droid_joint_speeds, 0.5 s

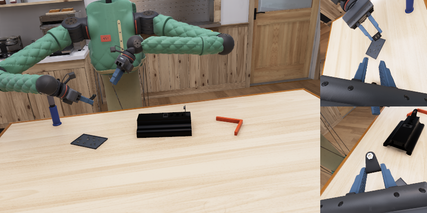R joints 62 49 -68 104 122 -77 -77, 681 -123 176, -40 69 -60, 85 53 3, 34. L joints 73 47 -76 129 -115 58 -30, 653 7 252, 34 -60 -72, -81 20 -55, 28. Torso joints 659. Base. Camera 1909 113 635, -92 8 -39, 12 99 -8

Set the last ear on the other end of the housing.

[-0.02, -0.05, 0.03, -0.02, 0.10, 0.04, 0.09, 0.78, -0.06, -0.01, -0.13, 0.05, -0.48, -0.41, -0.73, 0.75, -0.004, 0.000, 0.000, 0.000]
